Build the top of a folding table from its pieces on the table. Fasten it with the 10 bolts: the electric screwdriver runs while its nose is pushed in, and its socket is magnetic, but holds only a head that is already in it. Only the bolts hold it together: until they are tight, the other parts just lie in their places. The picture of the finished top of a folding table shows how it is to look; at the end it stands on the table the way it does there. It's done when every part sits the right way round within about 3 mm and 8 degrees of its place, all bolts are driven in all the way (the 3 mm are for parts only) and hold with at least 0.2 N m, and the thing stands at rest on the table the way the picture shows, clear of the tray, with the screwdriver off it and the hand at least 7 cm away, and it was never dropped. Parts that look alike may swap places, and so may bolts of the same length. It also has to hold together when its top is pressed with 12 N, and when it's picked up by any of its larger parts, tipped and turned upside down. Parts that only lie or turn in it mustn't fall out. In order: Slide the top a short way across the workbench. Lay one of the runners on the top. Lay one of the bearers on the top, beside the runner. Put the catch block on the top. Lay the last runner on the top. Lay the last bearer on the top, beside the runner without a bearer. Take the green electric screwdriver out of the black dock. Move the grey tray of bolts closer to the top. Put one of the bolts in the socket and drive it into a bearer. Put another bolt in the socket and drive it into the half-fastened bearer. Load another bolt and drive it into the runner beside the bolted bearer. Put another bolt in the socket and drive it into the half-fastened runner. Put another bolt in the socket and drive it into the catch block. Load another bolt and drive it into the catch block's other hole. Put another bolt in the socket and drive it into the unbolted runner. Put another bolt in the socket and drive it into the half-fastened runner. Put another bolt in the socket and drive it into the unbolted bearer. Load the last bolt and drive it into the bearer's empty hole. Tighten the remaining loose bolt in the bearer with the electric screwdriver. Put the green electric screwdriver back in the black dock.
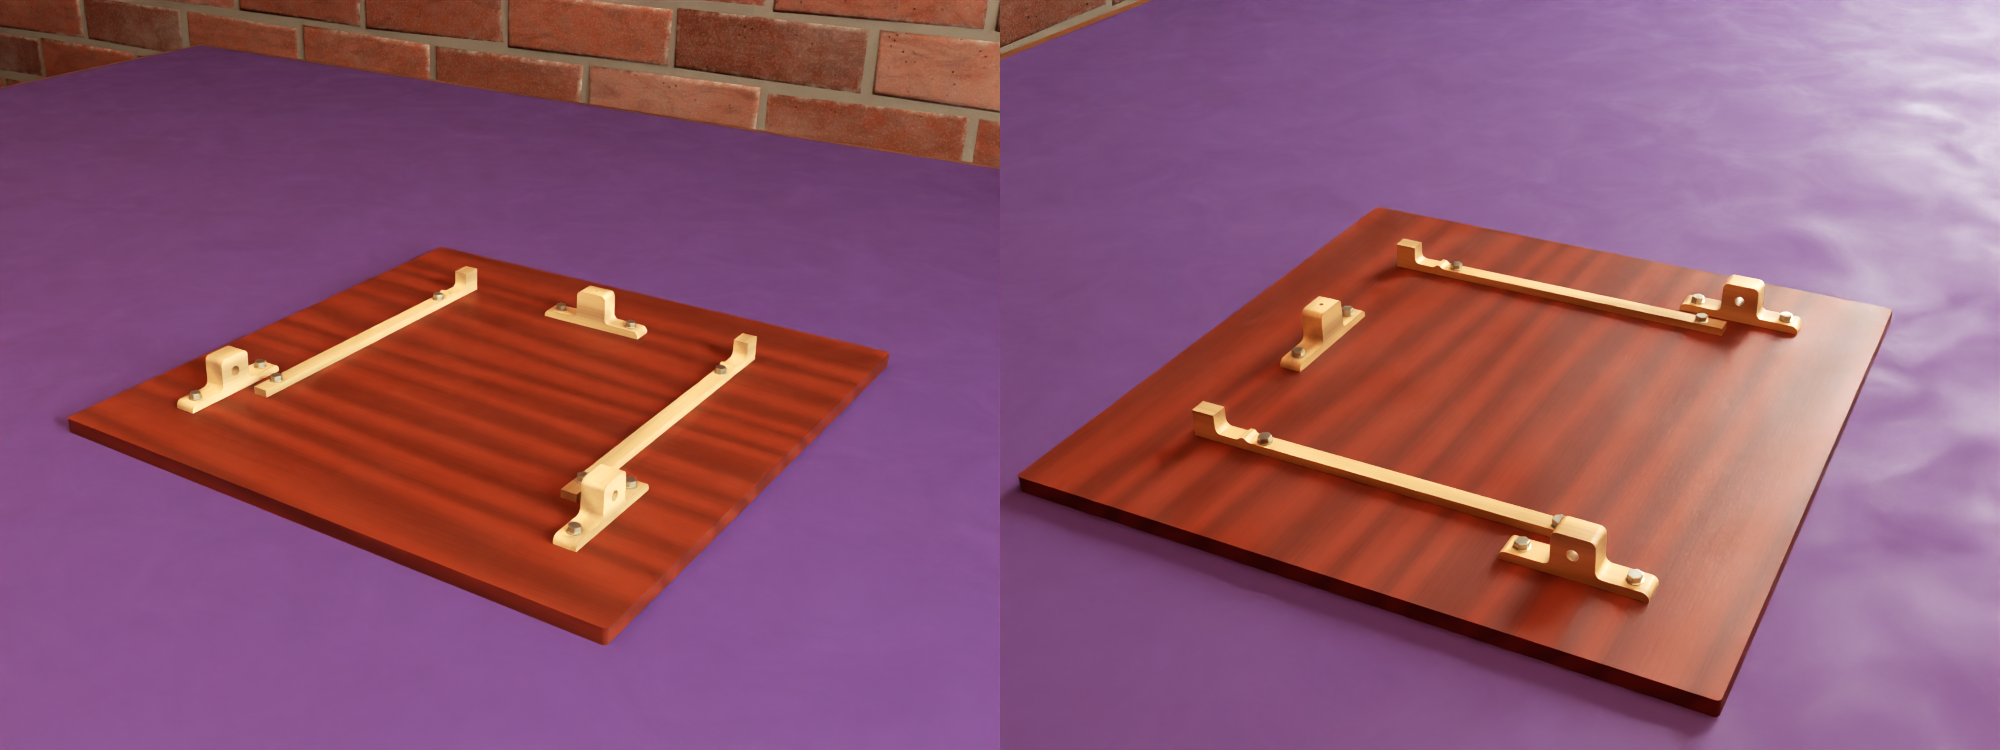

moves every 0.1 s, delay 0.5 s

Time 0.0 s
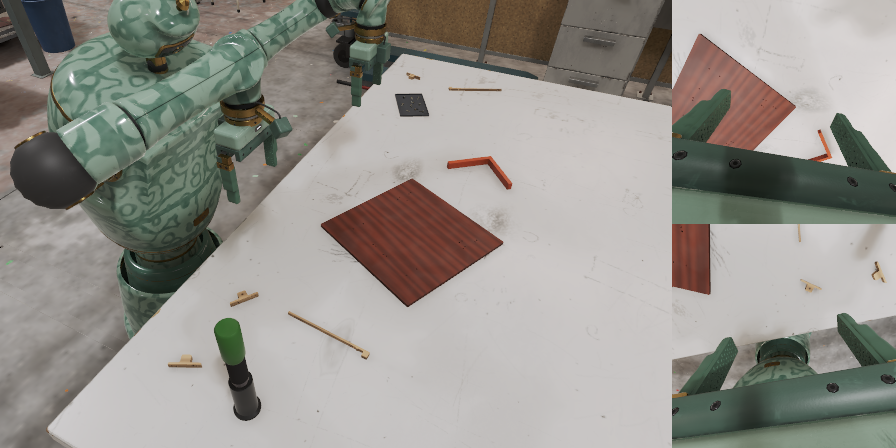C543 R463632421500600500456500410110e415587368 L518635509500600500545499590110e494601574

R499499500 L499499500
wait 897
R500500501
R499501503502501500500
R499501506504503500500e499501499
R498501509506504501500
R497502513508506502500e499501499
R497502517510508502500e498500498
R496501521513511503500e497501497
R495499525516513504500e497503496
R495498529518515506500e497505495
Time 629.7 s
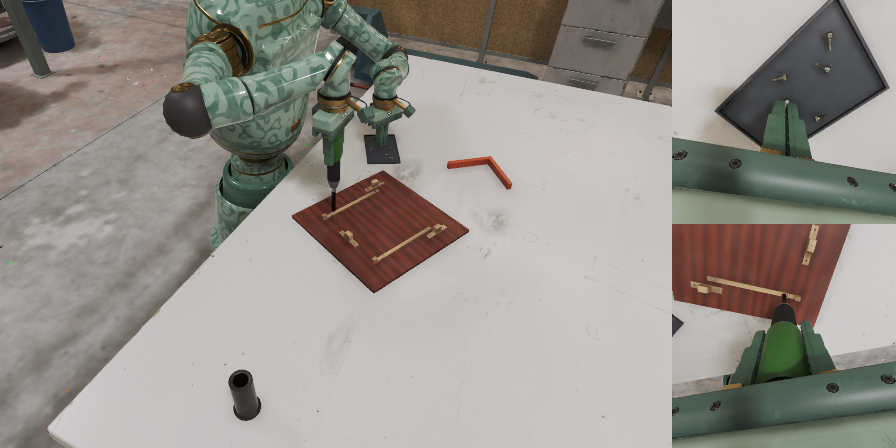C543 R499656473499600501455500410036e436606438 L534699553500600500420500439001e547663622

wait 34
L500499500
R500499501 L500498500
R500501501 L499493500500495500500
R499503500 L499488501500489500500
R499504500 L499482500500480500500
R499504500 L500478498500471501500e515477495
R500505500 L501479494500462503500
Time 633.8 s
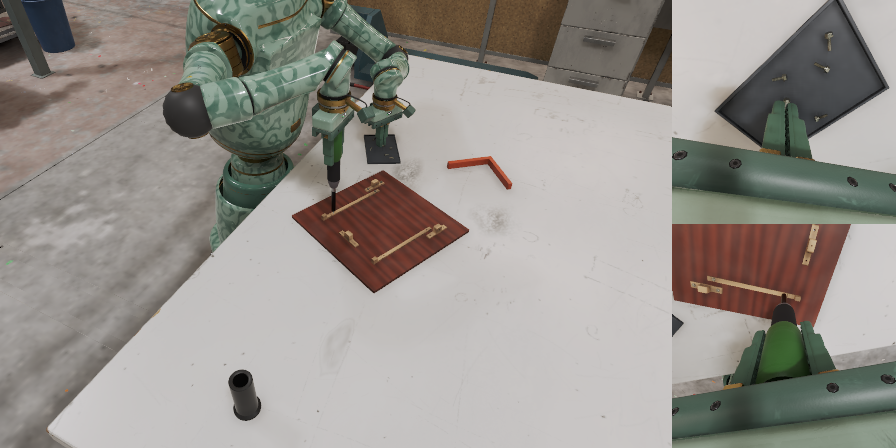C543 R499656473499600501455500410036e436606438 L534699553499600500420499439002e547663622

R500505500 L501481489500455505500
L501487485500452507500e507483492
L501493481499451508500
L502497478500450509500
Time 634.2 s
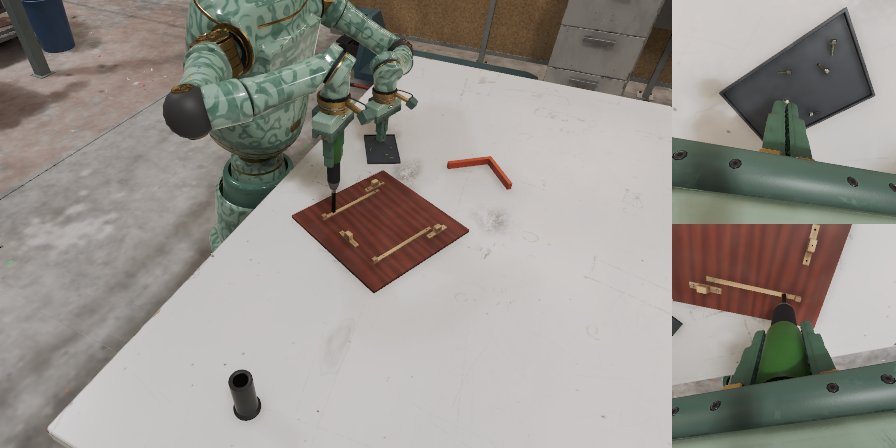C543 R499657473500600501455500410036e435607438 L534693553500600499435499424002e551658622

L503499477500451511500e500498492
R499504500 L502499476501451512500
L502500476503451513500
L502500476505452513500e499499490
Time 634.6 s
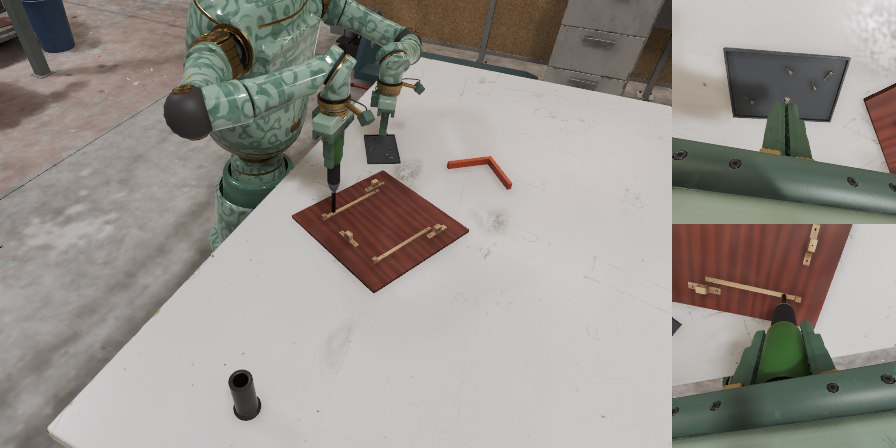C543 R499658473499600501455500410036e436608438 L534687548493600497497497400002e556648619

L502500476506453514500
L502500477507453516500
L503499476508453517500
R500504500 L503499477510454517500
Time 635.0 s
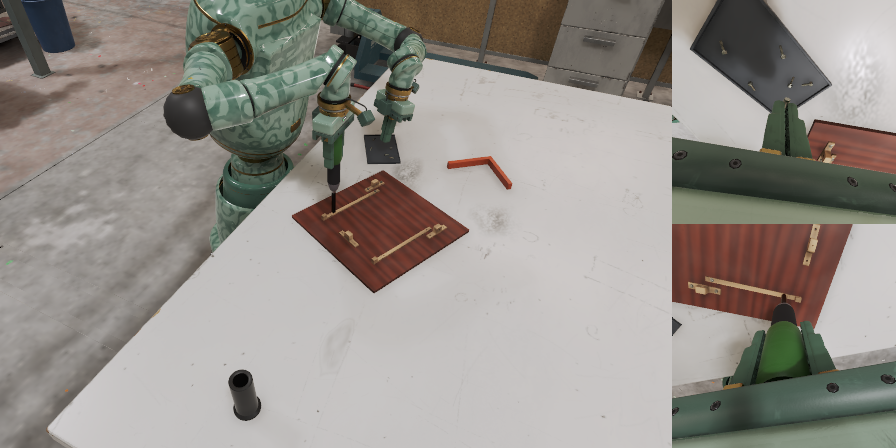C543 R499658473499600501455500410036e436608438 L535687538482598489565504424002e556647615

L502500477512455518500
L502500477513455519500
L502499476514456520500
R499504500 L502499477515457521500
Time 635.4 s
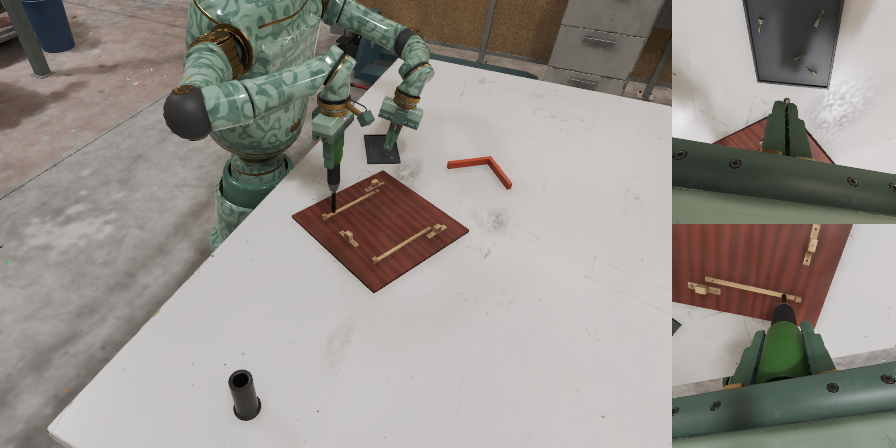C543 R499658473499600501455500410036e436608438 L536687528470594482595527485002e556645610

L502499477516458521500
L502500477518459522500
L503499476519460523500
L502499476519462523500
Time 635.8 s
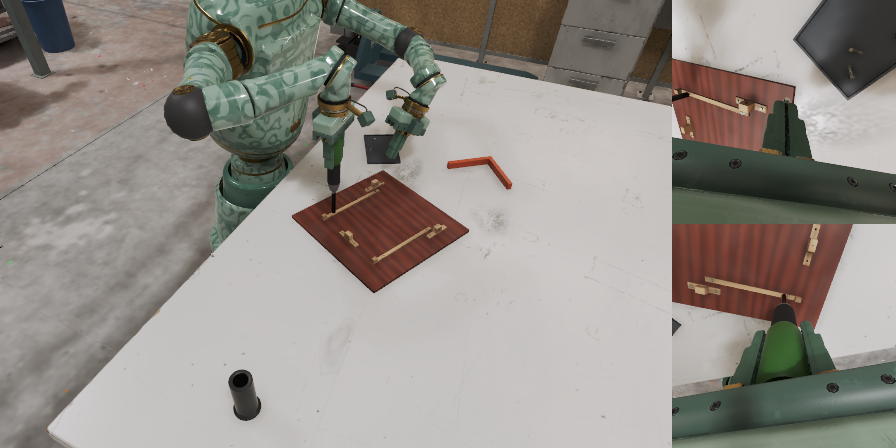C543 R499658473499600501455500410036e436608438 L537687518460588476572547551002e555643605

L502501478519464522500
R499504500 L500504480518469520500
L498508483514476517500
L497512487510484511500
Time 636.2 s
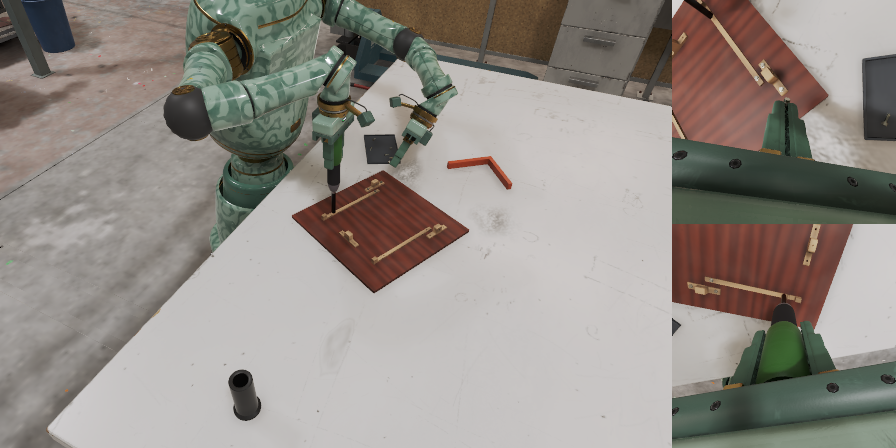C543 R499658473499600501455500410036e436608438 L538687508449581469511542590002e554641598

L496516491506490506500
L496516494503495503500
L496515497
L497511499
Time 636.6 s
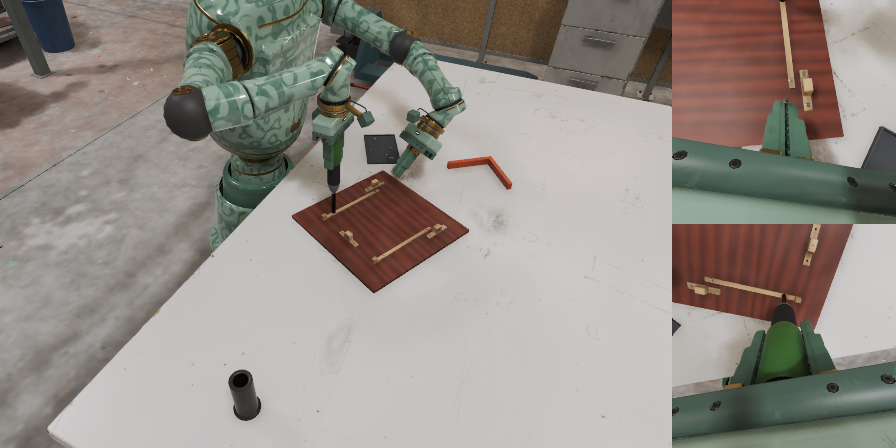C543 R499659473499600501455500410036e436608438 L538688499442573463457511590002e550640589

L499508499
L500504500
L500504500
hold
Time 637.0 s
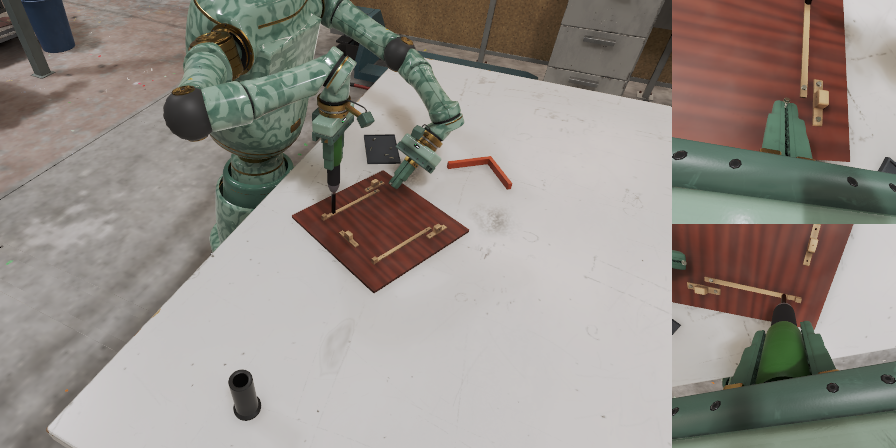C543 R499659473499600501455500410036e436608438 L537694495440570461445499584002e546643584

hold
hold
hold
hold
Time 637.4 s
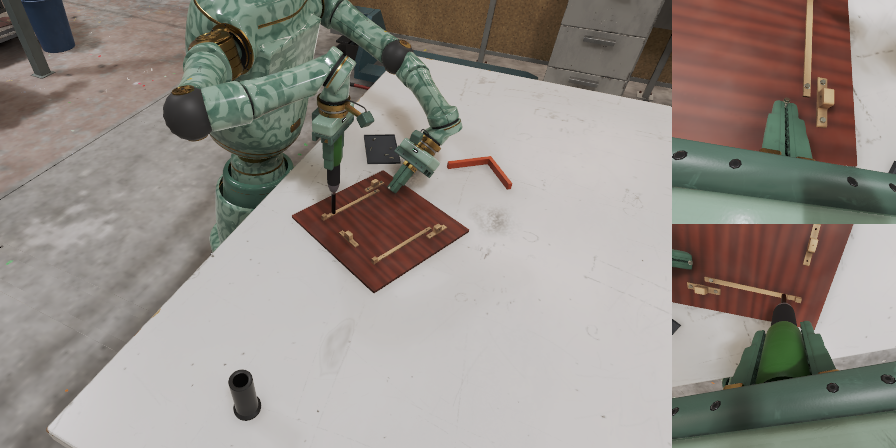C543 R498659473500600501456500410036e435608438 L536696495440570461445500584002e545644583

hold
hold
hold
hold
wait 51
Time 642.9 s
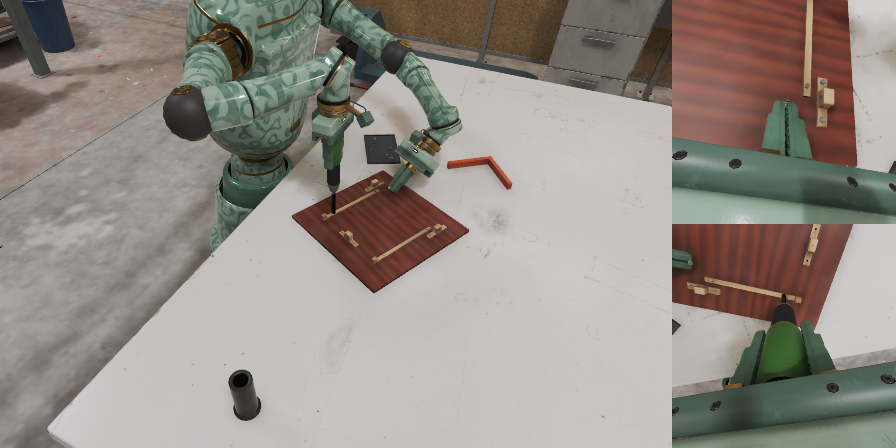C543 R498659473500600501455500410036e435608438 L536696495440570461445500584002e545644583

R500502500
R500500500
R499498500
R499494500
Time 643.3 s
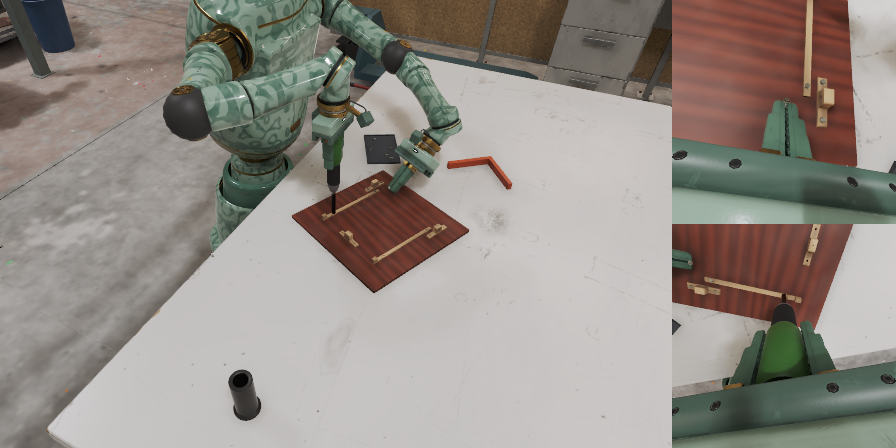C543 R498659473500600501455500410036e435608438 L536696495440570461445500584002e545644583

R499487501500500499500
R501480502501500499500
R505478504502500497500 L500502501500500500500
R511478505504500494500 L500500501499500501500
R516479507506500491500 L500497501498500502500
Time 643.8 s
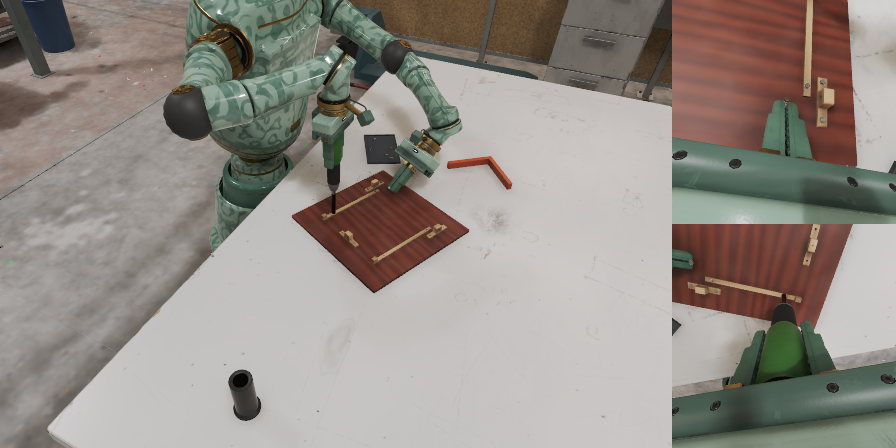C543 R498658473500600500455500410036e436608438 L536696495440570461445499584002e545644583

R519481510507500488500 L500492501497500504500
R522484512509500486500 L499488501496500506500
R525486512510500485500 L500486501495500507500
R524489511509500486500 L500485501495500507500
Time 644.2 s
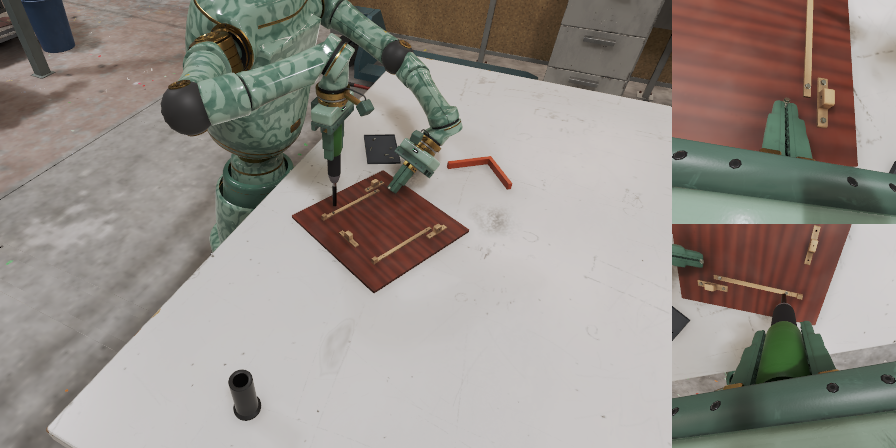C543 R499651474502600502455503411036e435605439 L536696495440570461445499584002e545644583

R521492510507500488500 L501487501496500507500e499506503
R516495509506500491500 L500489501496500506500
R511498507504500494500 L500492501497500504500
R506500504502500496500 L500494501498500502500e497504499
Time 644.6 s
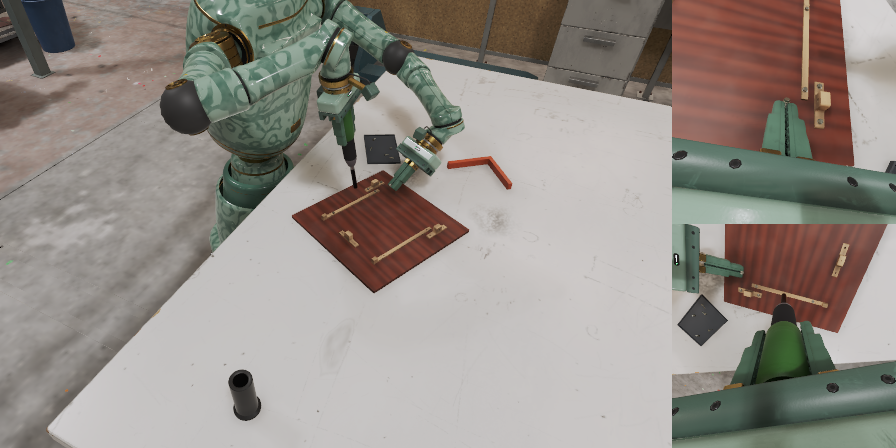C543 R507644478518598513457519412036e434605438 L536694495436565458445500584002e545645585

R503501502 L499496501499501502500
hold
R500499501 L499500500500500500500
hold
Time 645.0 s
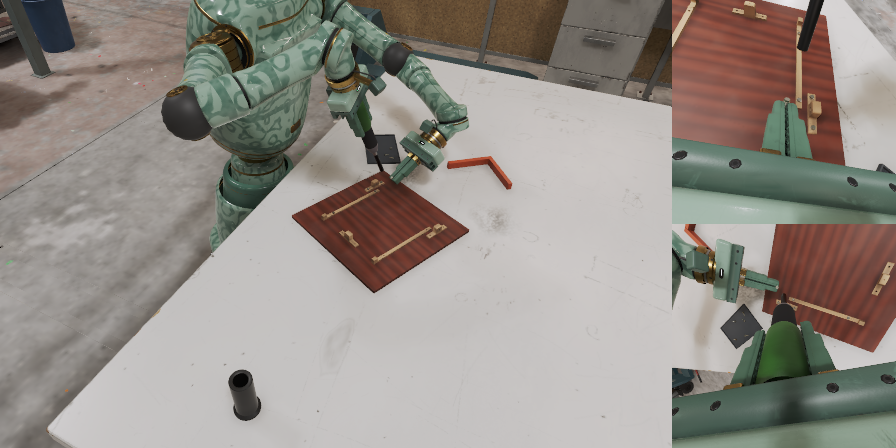C543 R516641482534591523462536415036e435608438 L537688495430555454445500583002e546647586

hold
hold
hold
hold
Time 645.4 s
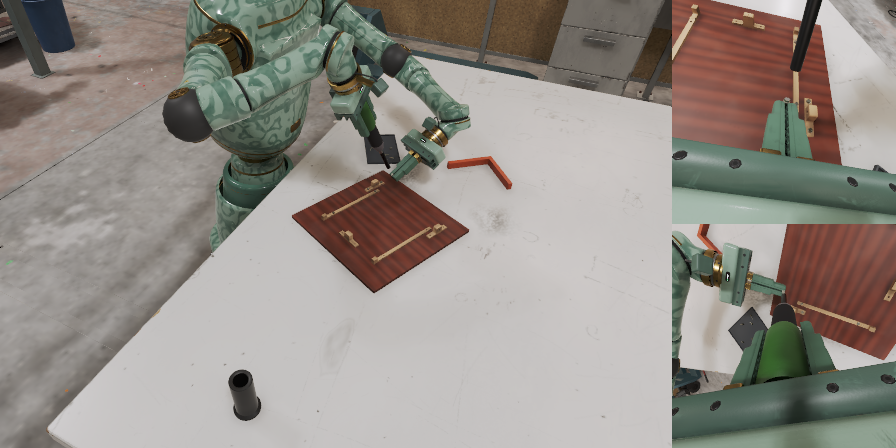C543 R518641483537589525463539415036e435609438 L537686495429552454446500584002e544648585

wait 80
R499499500
R500501501
R502504503
R504509504
R505512504
R504511504
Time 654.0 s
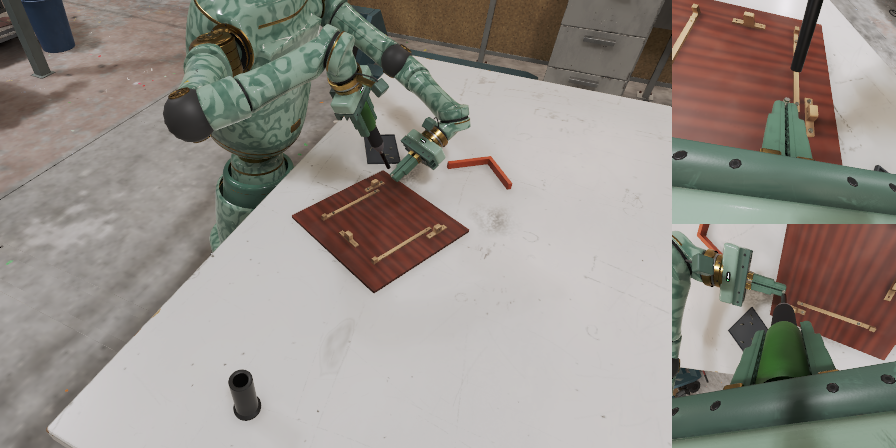C543 R518641483537590525463539415036e435609438 L537687495429553454445500584002e545648586

R503509504
R502507503 L500498501
R502506503
R502505502
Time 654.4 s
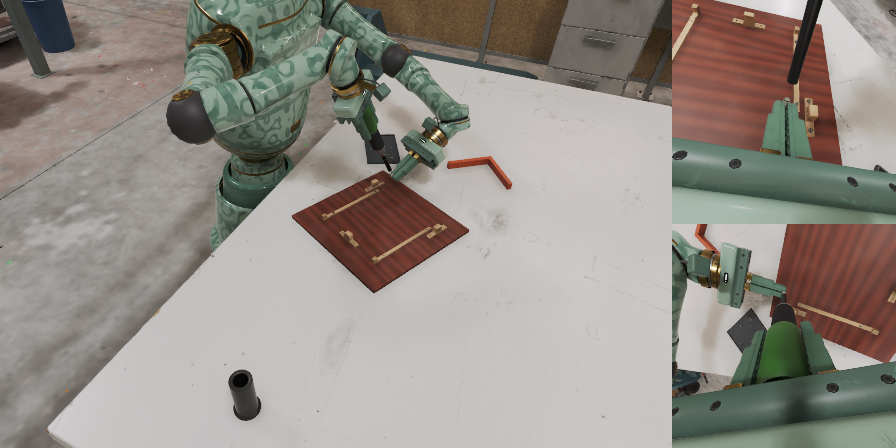C543 R520645484537590525463539415036e436610438 L537687495429553454445500584002e545648586

R501504502 L498497499
hold
R500502501
hold
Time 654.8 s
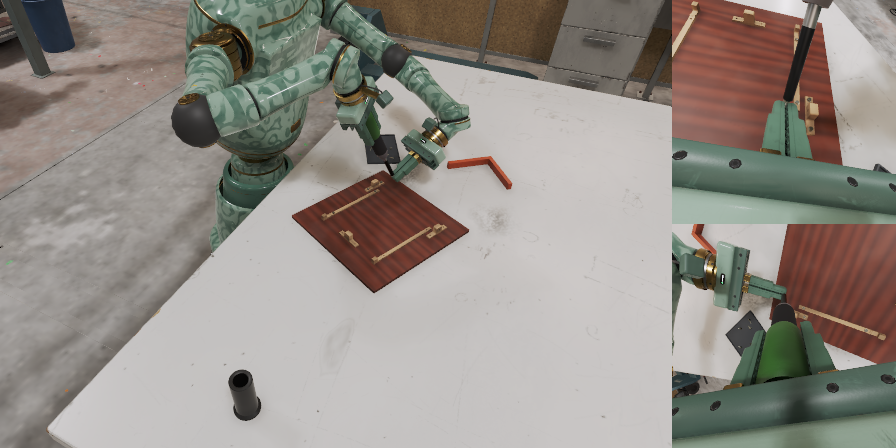C543 R522649485537589525463539415036e438611438 L537687496429553454445500584002e545648586

hold
R499498501
R498496500
R498496500
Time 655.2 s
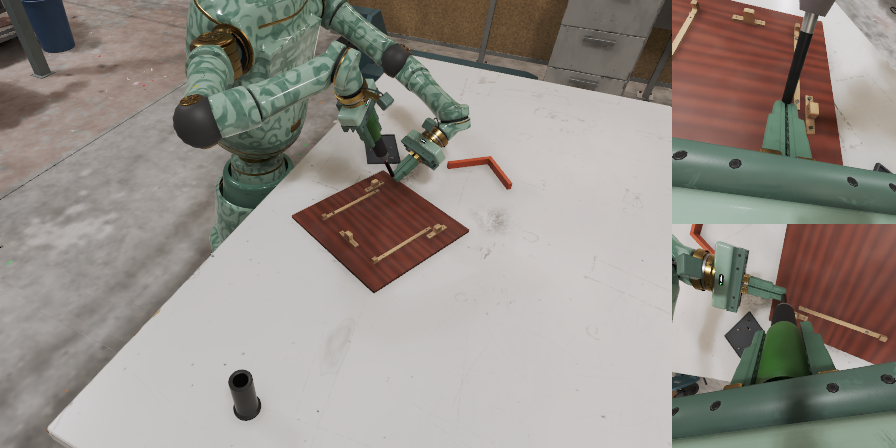C543 R522650486537589525464539415036e439612438 L537687496429554454445500584001e545648586

hold
hold
hold
hold
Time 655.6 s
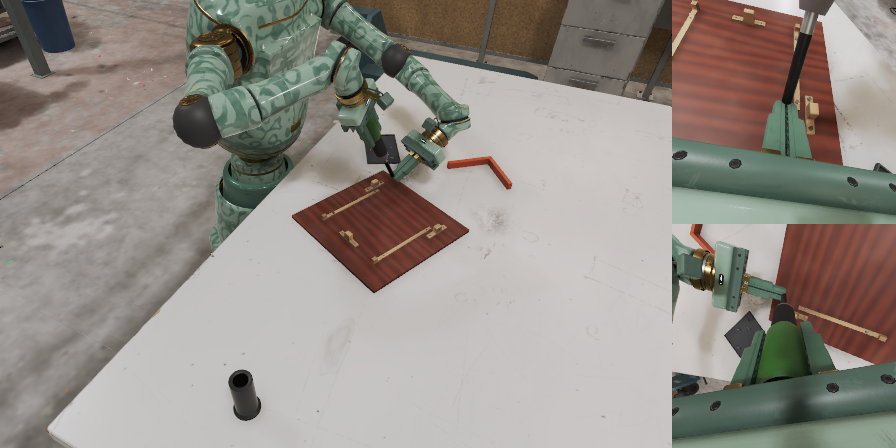C543 R522649485537590525463539415036e439612438 L537687496429553454445500584001e545648586

hold
hold
hold
hold
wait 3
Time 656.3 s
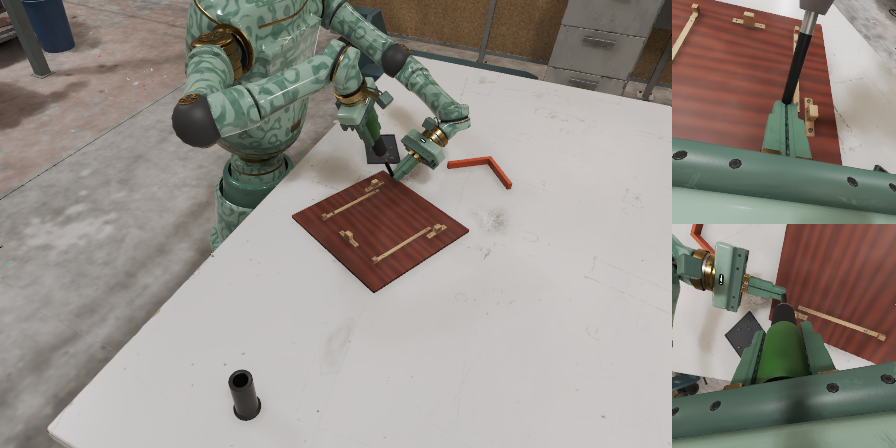C543 R522649485537590525463539415036e438611438 L537686495429553454445500584001e545648586

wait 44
L499500500500500500515
L499500500500500500508
hold
R500499501 L500499501
R499498501
R499497501 L501498501
R498495500 L502496503
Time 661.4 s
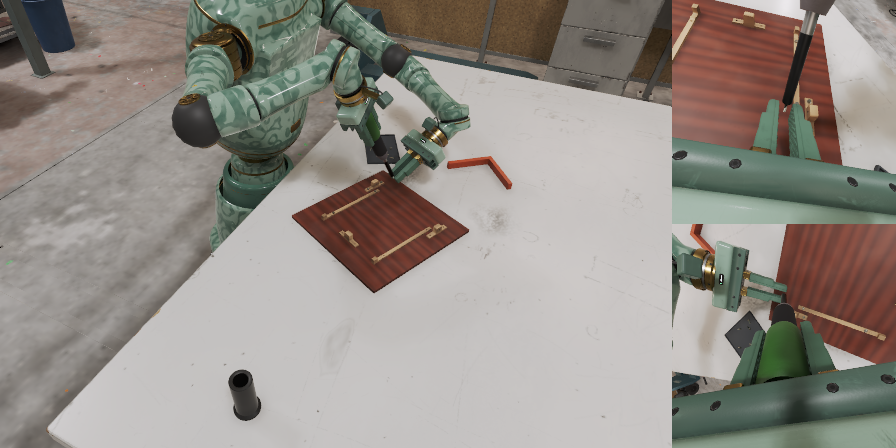C543 R522649485537590525463539415036e438611438 L537687495429553454445500584016e545648585

R496494497500500501500 L504495509501500497500
R494492493499500502500 L505494516503500494500
R491492487497500504500 L505495525506501488500
R487492481496500507500 L503497535510503481500
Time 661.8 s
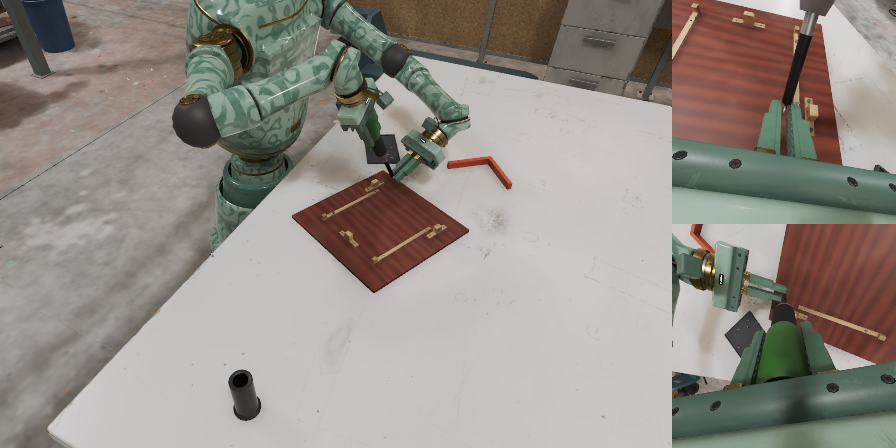C543 R522649485537590525463539415036e438612438 L537687495429553454445500584008e544648586

R483495474494500510500 L500501545514504475500
R480497468492500512500 L499504553517505470500
R479500465490500513500 L498506556518506468500
R479500464490500513500 L498507556519506468500
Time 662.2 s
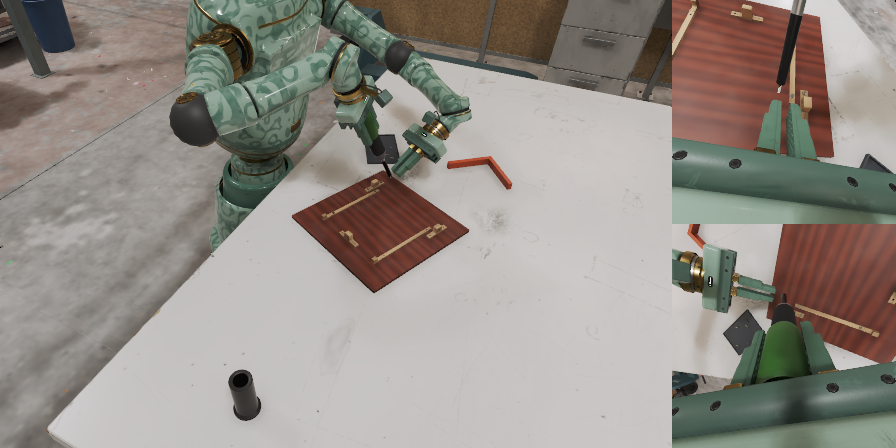C543 R520647483535591524463537415036e437611438 L539685500432559455445501584008e548647590

R481501467491501512500 L498509547517505473500
R484503472493501511500 L499511537514504478500
R489504479495500508500 L500512526510503485500
R492504486496500505500 L500512517507503491500
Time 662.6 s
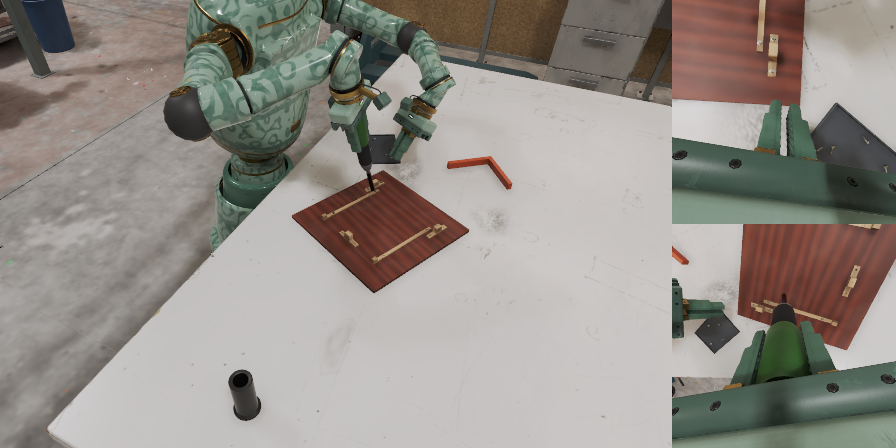C543 R513646471520597515458522412036e436608438 L539686520460588474451503587008e557639605

R495504493497500503500 L499509508504502496500
R498503498 L499506503
L500503501
hold
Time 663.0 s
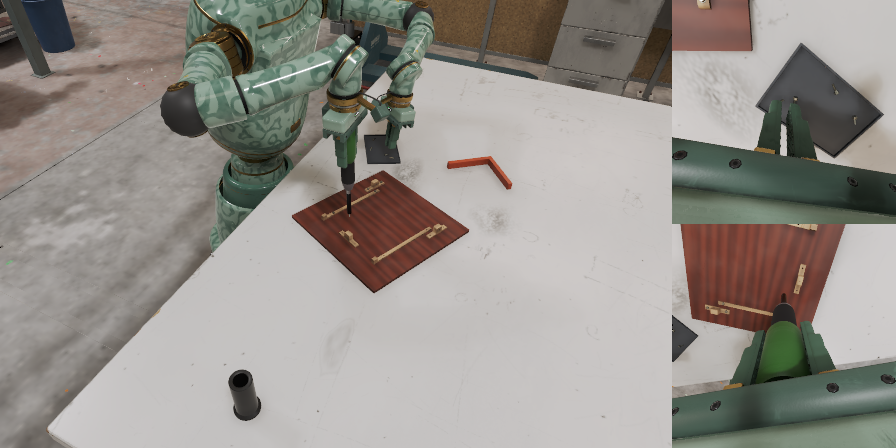C543 R505647458503600503455504411036e435606438 L539690538494600496458501591008e561627610

hold
L499500500
hold
hold
